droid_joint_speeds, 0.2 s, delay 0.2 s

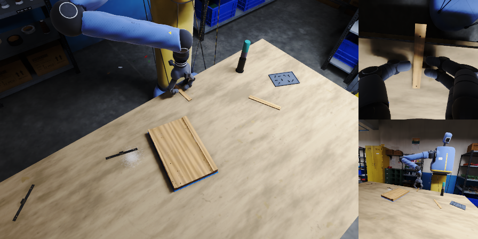R joints 53 70 -89 131 -72 -32 55, 409 -372 12, 0 0 -100, -2 100 0, 30, tips 0 -27 158, 15 25 160, -15 25 160. Torso joints 791. Base. Camera 1110 -936 954, -47 37 -80, 62 79 1

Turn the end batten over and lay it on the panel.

[-0.02, -0.01, 0.00, -0.02, 0.02, -0.01, -0.02, 0.80, 0.000, 0.000, 0.000, 0.000, 0.000, 0.000, 0.000, 0.000, 0.000, 0.000, 0.000, 0.000, 0.00]
